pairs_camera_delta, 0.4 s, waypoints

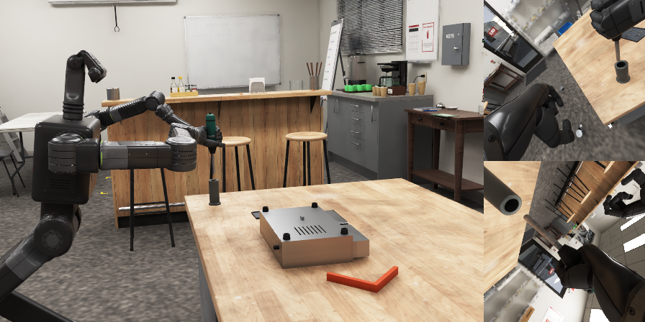R -54 -78 2020, 99 2 17, -17 0 99, 0, tips 35 64 103, 20 35 74, 5 34 75, -9 30 72, -20 29 71. L -244 -62 2202, 4 98 18, -98 7 -16, 17, tips 17 -24 107, 17 -69 108, 7 -44 74, -10 -40 66, -21 -39 60. Base. Camera 1303, -4 -98 -19

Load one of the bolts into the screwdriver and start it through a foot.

R: position x=-2 y=-8 z=-2 rotation rx=-0.1 ry=+0.0 rz=+0.1 thumb thumb_x=-3 thumb_y=+11 thumb_z=-7 index index_x=+0 index_y=+9 index_z=-23 middle middle_x=-1 middle_y=+10 middle_z=-24 ring ring_x=-1 ring_y=+11 ring_z=-25 little little_x=-2 little_y=+12 little_z=-27 | L: position x=-1 y=-6 z=+0 thumb thumb_x=+0 thumb_y=+0 thumb_z=+0 index index_x=+0 index_y=+0 index_z=+0 middle middle_x=+0 middle_y=+0 middle_z=-1 little little_x=+0 little_y=+0 little_z=+0 | base forward=+0 left=+0 turn_left=+0.0
